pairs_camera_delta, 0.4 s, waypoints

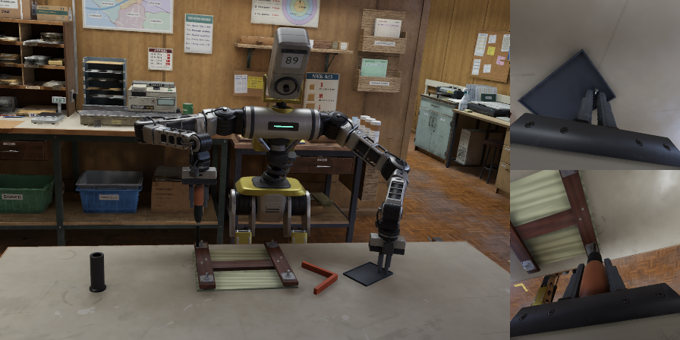R -188 111 1600, -6 96 28, -99 -1 -15, 34. L 429 336 1610, -7 96 28, 99 10 -11, 10. Base. Camera 1515, 6 -96 -28

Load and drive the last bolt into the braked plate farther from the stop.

R: position x=+0 y=-1 z=-1 grip=-9 | L: position x=+0 y=+3 z=+1 rotation rx=-0.1 ry=+0.0 rz=+0.1 | base forward=+0 left=+0 turn_left=+0.0
